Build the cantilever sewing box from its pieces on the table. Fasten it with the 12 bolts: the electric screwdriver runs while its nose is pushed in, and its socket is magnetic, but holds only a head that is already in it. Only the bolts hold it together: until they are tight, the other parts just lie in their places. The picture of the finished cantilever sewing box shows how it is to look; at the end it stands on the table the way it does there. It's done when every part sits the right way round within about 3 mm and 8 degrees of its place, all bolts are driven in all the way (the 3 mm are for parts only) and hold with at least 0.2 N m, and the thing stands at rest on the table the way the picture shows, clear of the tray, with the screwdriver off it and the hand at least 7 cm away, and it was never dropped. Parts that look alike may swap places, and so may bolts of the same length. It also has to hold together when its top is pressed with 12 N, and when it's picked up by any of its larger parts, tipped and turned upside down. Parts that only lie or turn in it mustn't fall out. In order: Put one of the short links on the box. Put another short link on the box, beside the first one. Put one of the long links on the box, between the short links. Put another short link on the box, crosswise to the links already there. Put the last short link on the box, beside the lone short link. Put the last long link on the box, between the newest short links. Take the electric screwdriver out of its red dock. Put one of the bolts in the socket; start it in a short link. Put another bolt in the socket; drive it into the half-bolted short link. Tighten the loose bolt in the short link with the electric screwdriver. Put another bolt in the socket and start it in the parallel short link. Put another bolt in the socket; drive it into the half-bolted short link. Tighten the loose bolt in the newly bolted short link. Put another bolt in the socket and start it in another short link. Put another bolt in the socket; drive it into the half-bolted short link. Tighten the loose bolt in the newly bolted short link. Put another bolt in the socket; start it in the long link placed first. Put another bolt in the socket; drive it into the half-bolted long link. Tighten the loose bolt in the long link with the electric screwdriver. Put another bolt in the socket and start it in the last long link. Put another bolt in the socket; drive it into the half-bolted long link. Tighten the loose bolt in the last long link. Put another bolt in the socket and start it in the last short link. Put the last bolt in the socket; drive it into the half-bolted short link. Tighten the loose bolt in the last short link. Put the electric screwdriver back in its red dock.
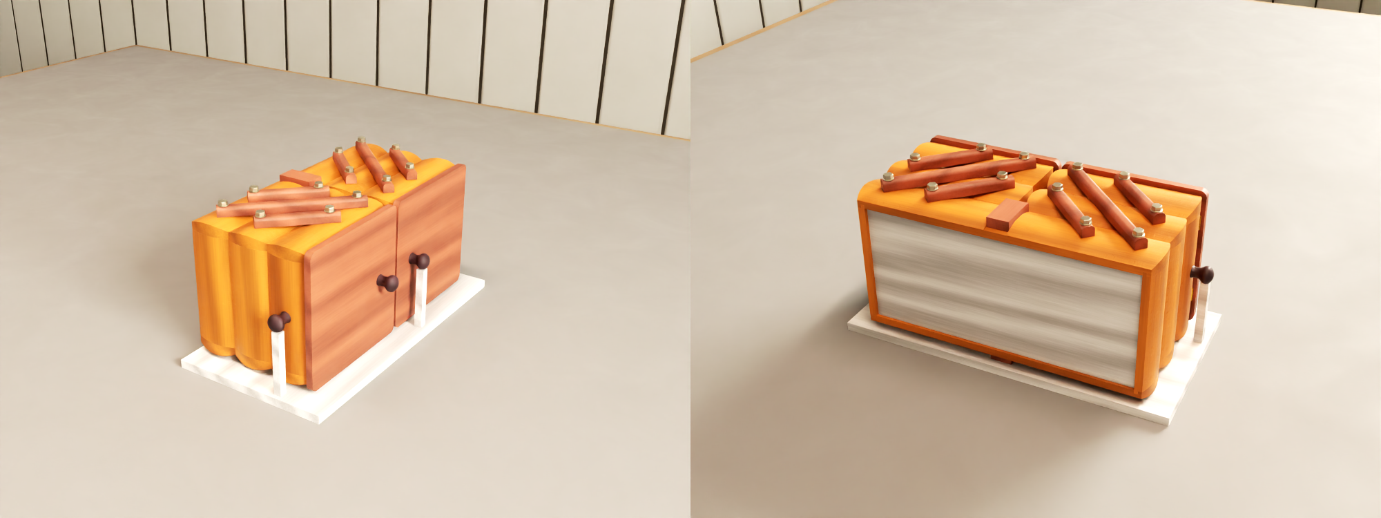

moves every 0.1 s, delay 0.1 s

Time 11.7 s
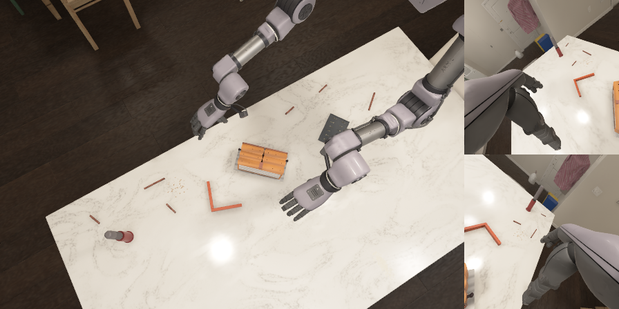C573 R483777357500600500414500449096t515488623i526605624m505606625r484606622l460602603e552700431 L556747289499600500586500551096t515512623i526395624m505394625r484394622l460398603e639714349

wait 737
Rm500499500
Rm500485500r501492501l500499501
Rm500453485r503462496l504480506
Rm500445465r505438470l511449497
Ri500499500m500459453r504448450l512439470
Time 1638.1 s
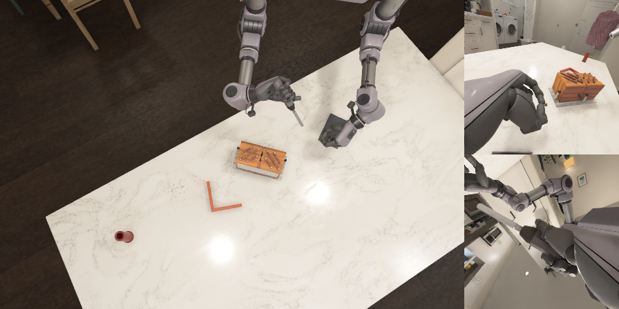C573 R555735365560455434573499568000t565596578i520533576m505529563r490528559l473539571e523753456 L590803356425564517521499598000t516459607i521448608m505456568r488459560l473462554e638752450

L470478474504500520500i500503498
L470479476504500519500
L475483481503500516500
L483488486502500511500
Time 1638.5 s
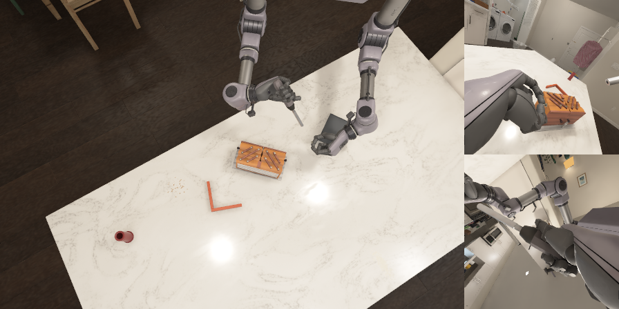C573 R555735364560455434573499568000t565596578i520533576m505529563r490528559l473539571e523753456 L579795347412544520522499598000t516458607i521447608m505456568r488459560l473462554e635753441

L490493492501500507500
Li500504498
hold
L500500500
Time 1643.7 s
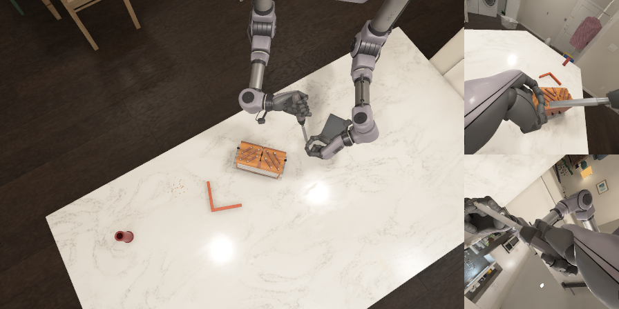C573 R570749356561467428579513560000t565596578i520533576m505529563r490528559l473539571e533752453 L574790347423549541536481591000t516458608i521448609m505456568r488459560l473462554e627752430

hold
hold
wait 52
L500499500501500502500
L501499501503499505500
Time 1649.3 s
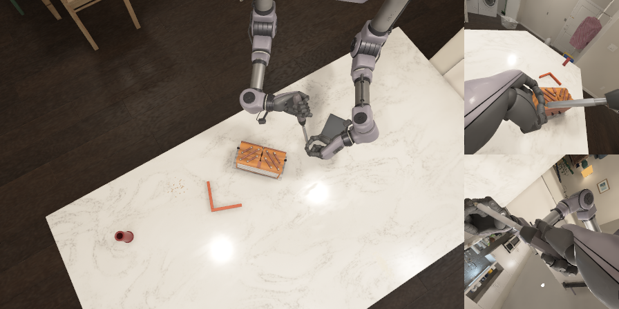C573 R570749356560467427579513560000t565596578i520533576m505529563r490528559l473539571e533752453 L574790347423549541536481591000t516458608i521448609m505456568r488459560l473462554e627752430

L501499501503498505500
L500499501502499502500
hold
L500498499
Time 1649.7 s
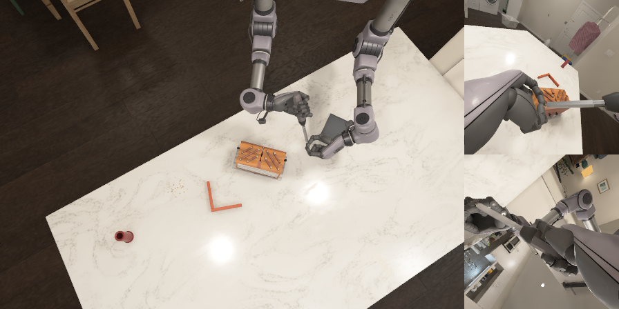C573 R570749356560467427579513560000t565596578i520533576m505529563r490528559l473539571e533752453 L574790347420544541536479591000t516458608i521448609m505456568r488459560l473462554e629753430

L500499500500499501500
L500499500499497501500
L499499501500500500500
L499499501501504498500
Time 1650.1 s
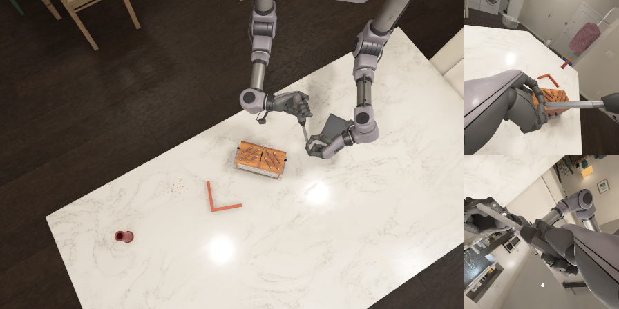C573 R570749356560467427579513560000t565596578i520533576m505529563r490528559l473539571e533752453 L574789347419544539534480592000t516458608i521448609m505456568r488459560l473462554e629753431

hold
L501499500500500500500
L501499501500498501500
hold
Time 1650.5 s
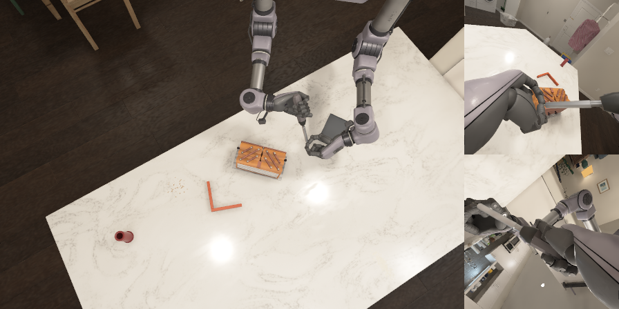C573 R570749356560467428579513560000t565596578i520533576m505529563r490528559l473539571e533752453 L574789347421544543537479590000t516458608i521448609m505456568r488459560l473462554e628753430

hold
hold
hold
hold
hold
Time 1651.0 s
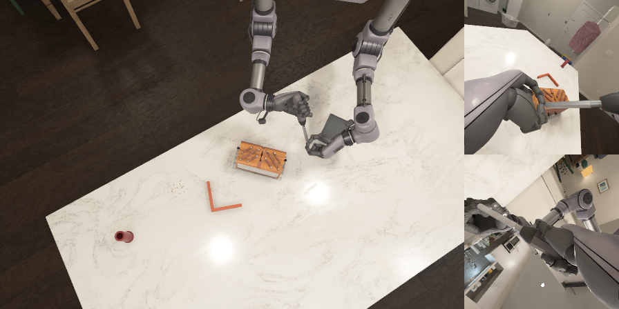C573 R570749356560467427579513560000t565596578i520533576m505529563r490528559l473539571e533752453 L574789348420544542536479591000t516458608i521448609m505456568r488459560l473462554e629753430

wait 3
Lm500500499r500499499
L500500499m500500498l500499499
Li500503498r500499498
L499501499t501499500r500500499
L500501499m500500501
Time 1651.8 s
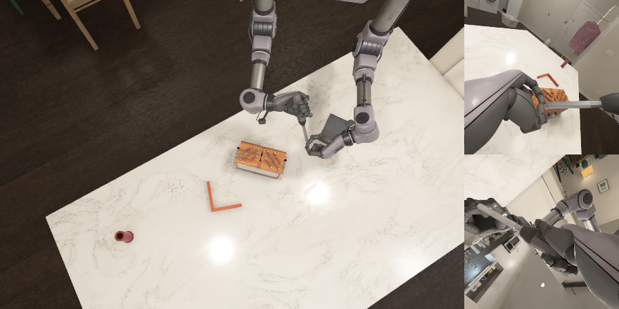C573 R570749356560467428579513560000t565596578i520533576m505529563r490528559l473539571e533752453 L574789347420544542536479591000t516458608i521448609m505456566r488458559l472461553e629753430

L501502499i500502498r500501501l500500501
L502502498
L502503498t500499500m500500501r500500502l500501501
Lm500500501
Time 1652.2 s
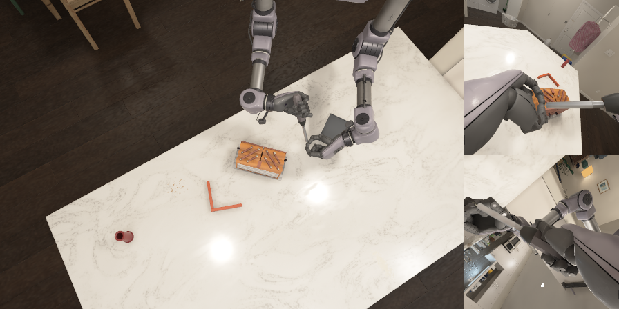C573 R570749356560467428579514560000t565596578i520533576m505529563r490528559l473539571e533752453 L574789347420544542536479591000t516459608i521447609m505456567r488459559l473461554e629753430

L501502499r500500501
L500502499m500500501
Li500502499l500500501
L500500500
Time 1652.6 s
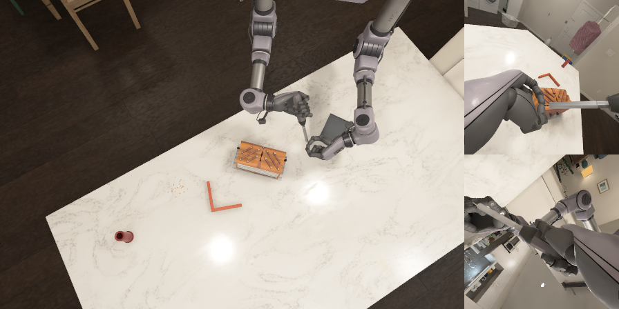C573 R570749356560467428579513560000t565596578i520533576m505529563r490528559l473539571e533752453 L575790346420544542536479591000t516459608i521448608m505456568r488459561l473462555e629753429

Lm500500501r500500501
R500500500
Li500502499
hold
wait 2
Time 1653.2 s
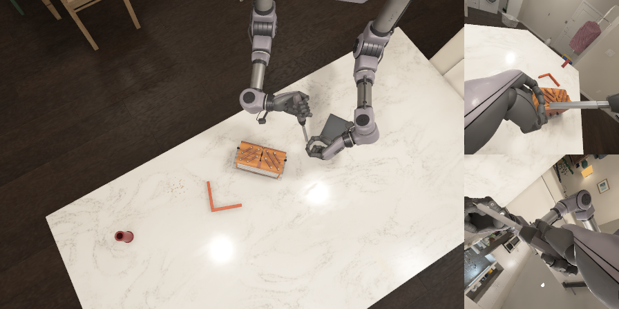C573 R570749356560467427579513560000t565596578i520533576m505529563r490528559l473539571e533752453 L575790346420544542536479591000t516459609i521448609m505456569r488459561l473462555e629753429

Lt501498499
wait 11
Li500501500
hold
hold
L500501500
L500501499t500500499i500500499
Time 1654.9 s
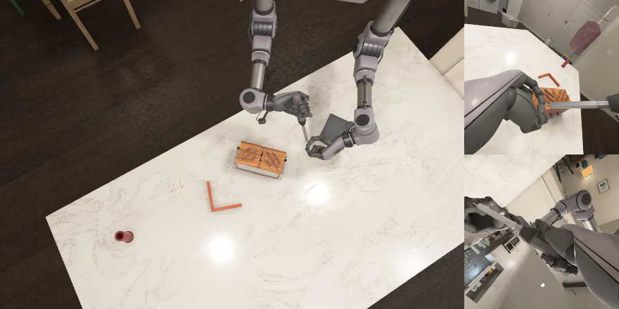C573 R570749356560467427579513560000t565596578i520533576m505529563r490528559l473539571e533752453 L575790347420544542536479591000t516459608i521448609m505456569r488459561l473462555e629753429

L502501498t500501500
L505500496i500499500
L509499495t500502500
L512497493t500504500i501496501m500500502r500501502l500500502
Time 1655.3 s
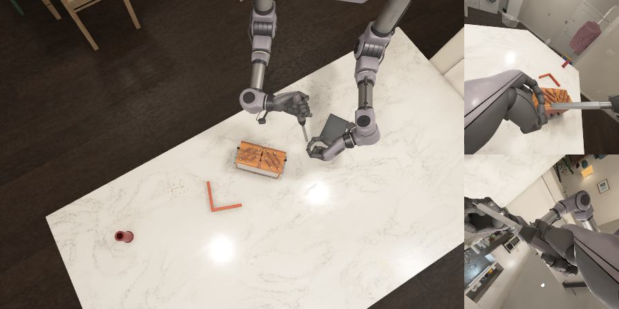C573 R570749356560467427579513560000t565596578i520533576m505529563r490528559l473539571e533752453 L576791345420544542536479591000t516459608i521447609m505456569r488459561l473462555e630753428

R500499499501500501500 L514496493500502499500t500504500m500500504r500501503l500501503
R499501496502500502500 L516496493501504498500r500501503l500501503
R497503491503500503500 L517497493502504497500t500502500i500498500m500500503r500500502
R494507483507500505500 L516497494502504497500t500502500i500498500r500500502l500500501
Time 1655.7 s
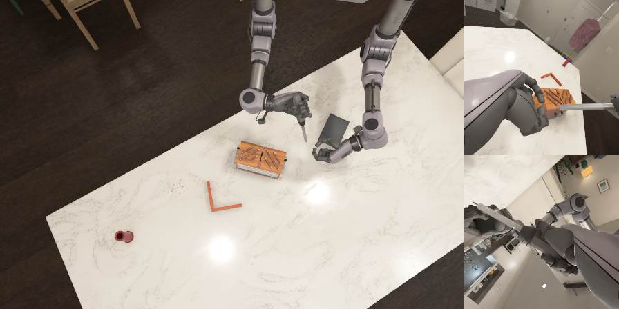C573 R569750354561470427579514560000t565596578i520533576m505529563r490528559l473539571e532753452 L583789343423545545539477589000t516464608i522443609m505456573r489460565l473463559e637752423

R492511475511500507500 L514497495501504498500
R490514467514500510500 L508498497
R489518463517499512500 L504500498
R489519460518500513500
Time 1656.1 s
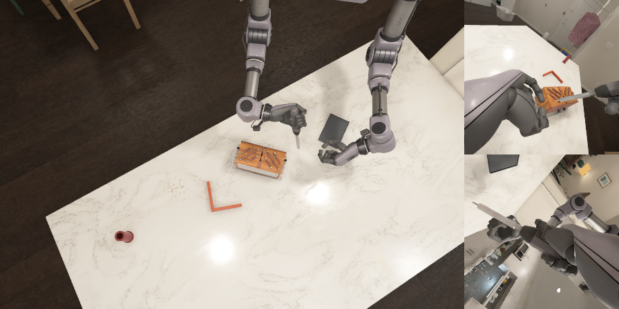C573 R566757342564492424577512563000t565596578i520533576m505529563r490528559l473539571e525752440 L587788341426546548542475588001t516465608i522442609m505456574r489460566l473462559e640751420

R490520459518500513500
R492519462516500512500
R493517469514500511500 L500500500500500499500
R494515477511500509500
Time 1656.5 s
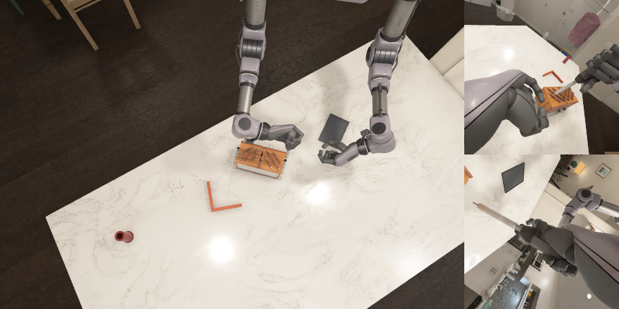C573 R562766326564519425575510566000t565596578i520533576m505529563r490528559l473539571e520747422 L587789341426547548541475588001t516465608i522442609m505456574r489460566l473462559e640751420

R495512487507500506500
R497509494
R498506498502501501500
hold
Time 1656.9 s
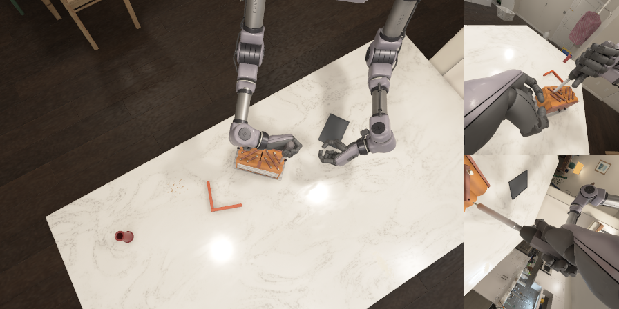C573 R560771323562527427574509566000t565596578i520533576m505529563r490528559l473539571e519745418 L587789341426547548541475588001t516465608i522442609m505456574r489460566l473462559e640751420

hold
hold
hold
hold
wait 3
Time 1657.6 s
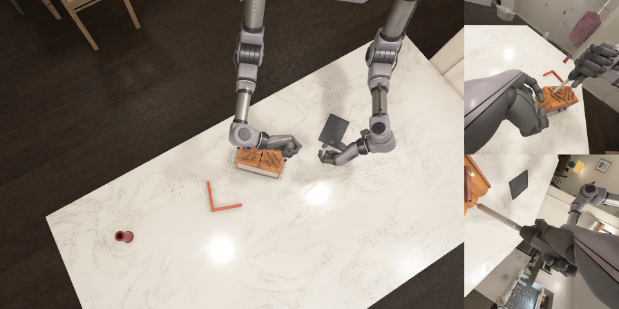C573 R560771323562527426574509566000t565596578i520533576m505529563r490528559l473539571e519745418 L587789341426547548541475588001t516465608i522442609m505456574r489460566l473462559e640751420

hold
hold
hold
hold
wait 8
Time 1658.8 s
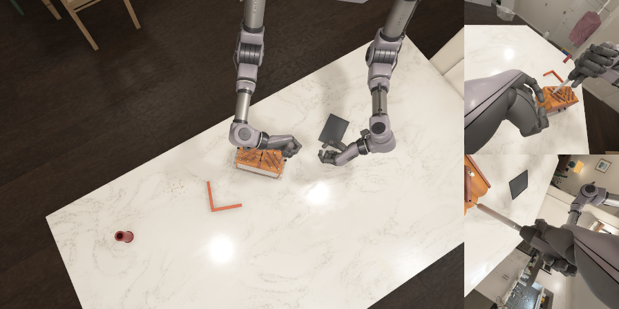C573 R560771323562527426574509566000t565596578i520533576m505529563r490528559l473539571e519745418 L587789341426547548541475588001t516465608i522442609m505456574r489460566l473462559e640751420

hold
hold
hold
hold
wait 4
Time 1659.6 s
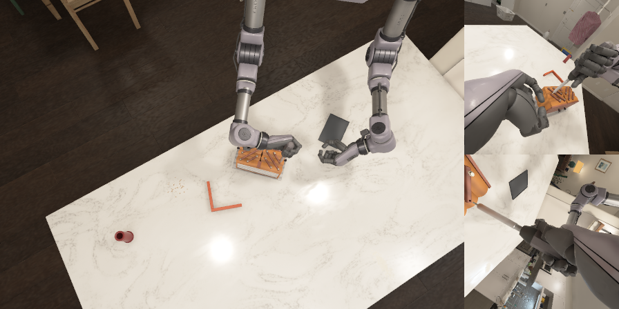C573 R560771323562527426574509566000t565596578i520533576m505529563r490528559l473539571e519745418 L587789341426547548541475588001t516465608i522442609m505456574r489460566l473462559e640751420

hold
hold
hold
hold
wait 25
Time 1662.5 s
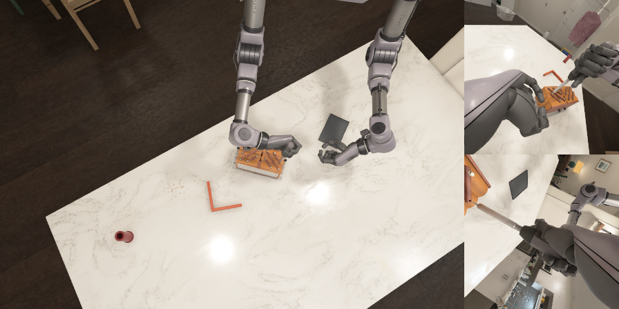C573 R560771323562527426574509566000t565596578i520533576m505529563r490528559l473539571e519745418 L587789341426547548541475588001t516465608i522442609m505456574r489460566l473462559e640751420

hold
hold
hold
hold
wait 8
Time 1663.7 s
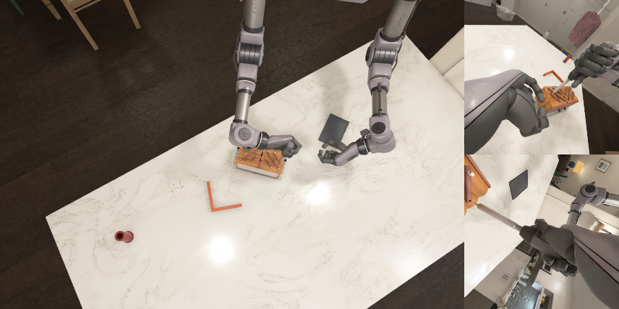C573 R560771323562527426574509566000t565596578i520533576m505529563r490528559l473539571e519745418 L587789341426547548541475588001t516465608i522442609m505456574r489460566l473462559e640751420

hold
hold
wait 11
R500501499
R500502499
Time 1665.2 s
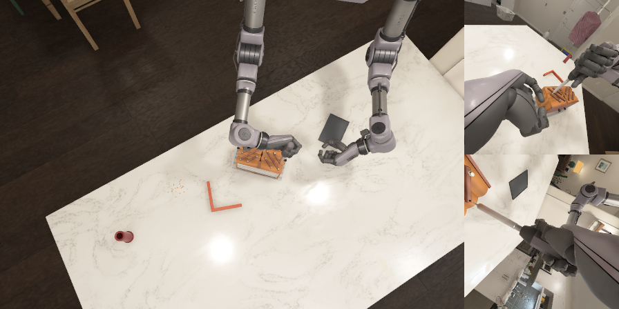C573 R560771323562527426574509566000t565596578i520533576m505529563r490528559l473539571e519745418 L587789341426547548541475588001t516465608i522442609m505456574r489460566l473462559e640751420

hold
hold
hold
hold
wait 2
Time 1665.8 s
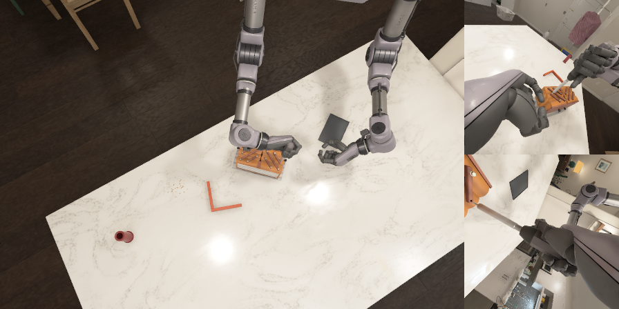C573 R560771322562527426574509566000t565596578i520533576m505529563r490528559l473539571e519745418 L587789341426547548541475588001t516465608i522442609m505456574r489460566l473462559e640751420

hold
hold
hold
hold
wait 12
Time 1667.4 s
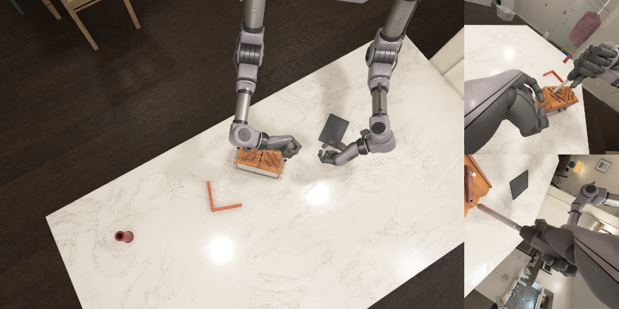C573 R560771322562527426574509566000t565596578i520533576m505529563r490528559l473539571e519745418 L587789341426547548541475588001t516465608i522442609m505456574r489460566l473462559e640751420

hold
hold
hold
hold
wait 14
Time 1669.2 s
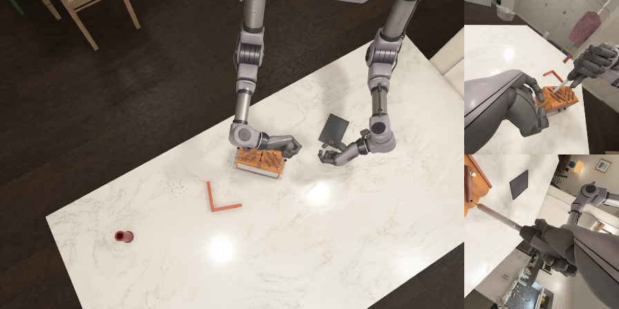C573 R560771322562527426574509566000t565596578i520533576m505529563r490528559l473539571e519745418 L587789341426547548541475588001t516465608i522442609m505456574r489460566l473462559e640751420

hold
hold
hold
hold
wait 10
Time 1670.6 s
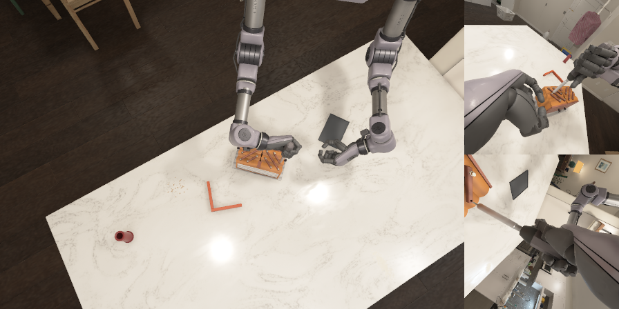C573 R560771322562527426574509566000t565596578i520533576m505529563r490528559l473539571e519745418 L587789341426547548541475588001t516465608i522442609m505456574r489460566l473462559e640751420

hold
hold
hold
hold
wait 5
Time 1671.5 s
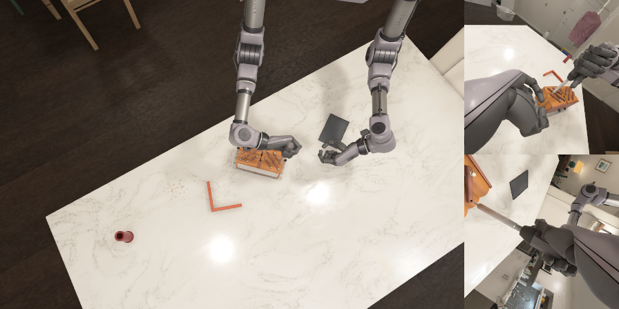C573 R560771322562527426574509566000t565596578i520533576m505529563r490528559l473539571e519745418 L587789341426547548541475588001t516465608i522442609m505456574r489460566l473462559e640751420

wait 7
R499500500
R499503501
R498506501
hold
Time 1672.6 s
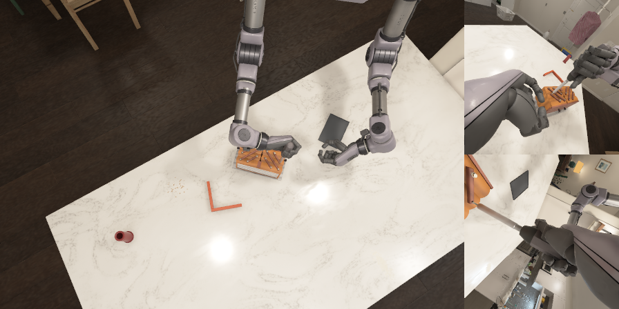C573 R560772323562527426574509566000t565596578i520533576m505529563r490528559l473539571e519745418 L587789341426547548541475588001t516465608i522442609m505456574r489460566l473462559e640751420

R500500500
R501498500
hold
hold
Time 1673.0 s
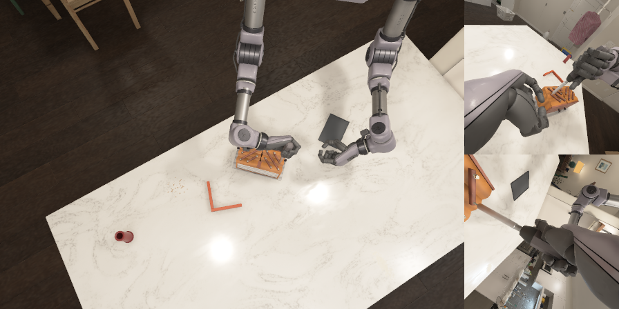C573 R560773323562527426574509566000t565596578i520533576m505529563r490528559l473539571e519745418 L587789341426547548541475588001t516465608i522442609m505456574r489460566l473462559e640751420

hold
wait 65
R500501500
R500505500
R501507500
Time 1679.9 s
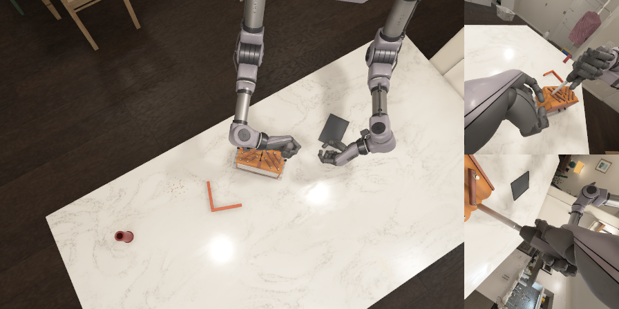C573 R560774323562527426574509566000t565596578i520533576m505529563r490528559l473539571e519745418 L587789341426547548541475588001t516465608i522442609m505456574r489460566l473462559e640751420

R500504500
hold
R499501501
hold
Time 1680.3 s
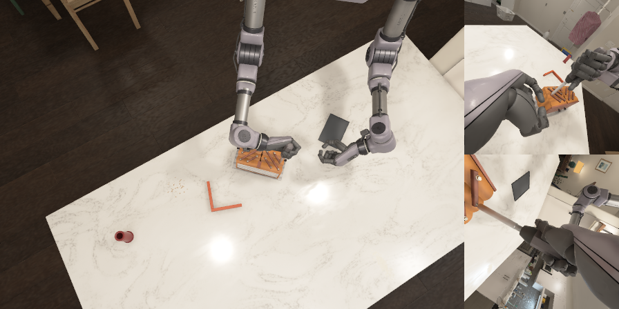C573 R560774323562528427574509566000t565596578i520533576m505529563r490528559l473539571e519745417 L587789341426547548541475588001t516465608i522442609m505456574r489460566l473462559e640751420

R499501501
hold
R500501500
hold
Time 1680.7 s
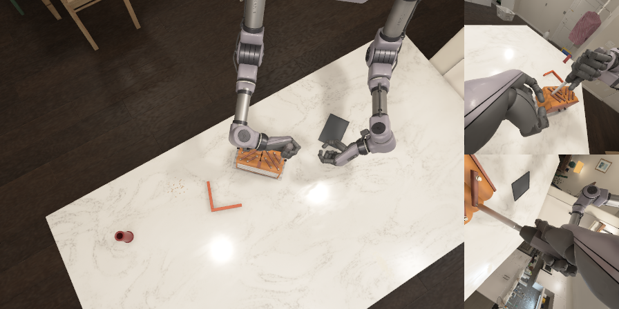C573 R560774323562528427574509566000t565596578i520533576m505529563r490528559l473539571e519745417 L587789341426547548541475588001t516465608i522442609m505456574r489460566l473462559e640751420

hold
hold
hold
hold
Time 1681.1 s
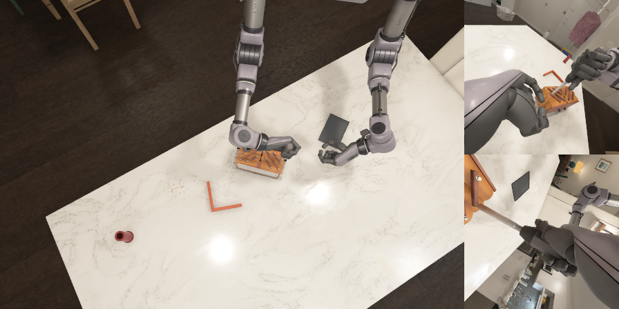C573 R560774323562528427574509566000t565596578i520533576m505529563r490528559l473539571e519745417 L587789341426547548541475588001t516465608i522442609m505456574r489460566l473462559e640751420

hold
hold
hold
hold
hold
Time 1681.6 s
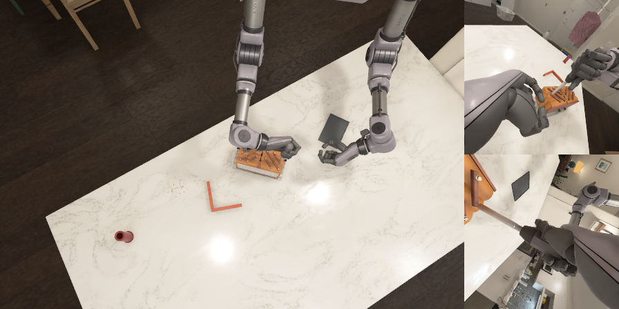C573 R560774323562528427574509566000t565596578i520533576m505529563r490528559l473539571e519745417 L587789341426547548541475588001t516465608i522442609m505456574r489460566l473462559e640751420

hold
hold
hold
hold
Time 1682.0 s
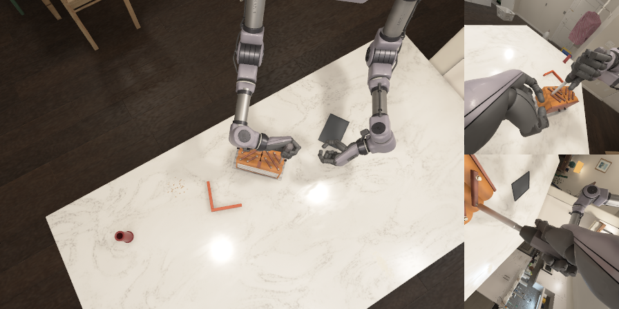C573 R560774323562528427574509566000t565596578i520533576m505529563r490528559l473539571e519745417 L587789341426547548541475588001t516465608i522442609m505456574r489460566l473462559e640751420

hold
hold
hold
hold
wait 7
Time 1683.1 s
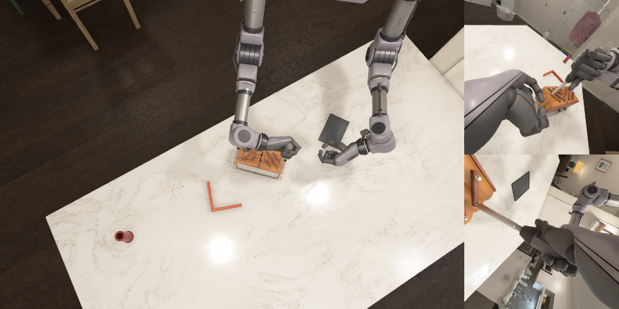C573 R560774323562528427574509566000t565596578i520533576m505529563r490528559l473539571e519745417 L587789341426547548541475588001t516465608i522442609m505456574r489460566l473462559e640751420

hold
hold
hold
hold
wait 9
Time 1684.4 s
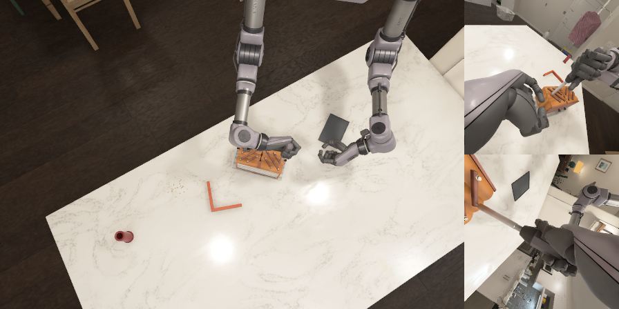C573 R560774323562528427574509566000t565596578i520533576m505529563r490528559l473539571e519745417 L587789341426547548541475588001t516465608i522442609m505456574r489460566l473462559e640751420

hold
hold
hold
hold
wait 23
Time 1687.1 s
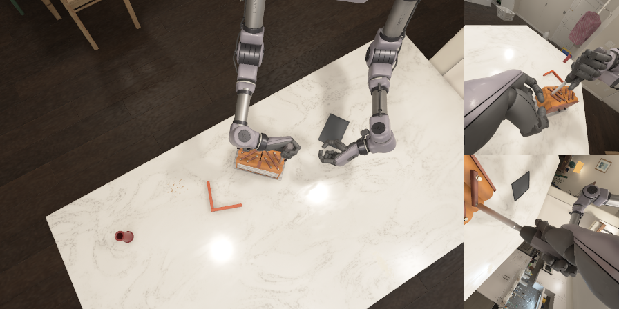C573 R560774323562528427574509566000t565596578i520533576m505529563r490528559l473539571e519745417 L587789341426547548541475588001t516465608i522442609m505456574r489460566l473462559e640751420

hold
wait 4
R499500501
R498498501
R499496501
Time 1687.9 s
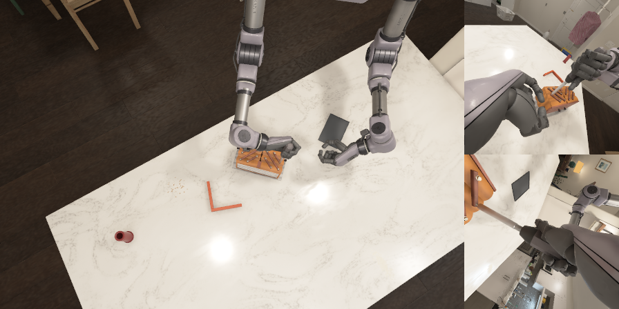C573 R560774323562528427574509566000t565596578i520533576m505529563r490528559l473539571e519745417 L587789341426547548541475588001t516465608i522442609m505456574r489460566l473462559e640751420

R501495500
hold
hold
hold
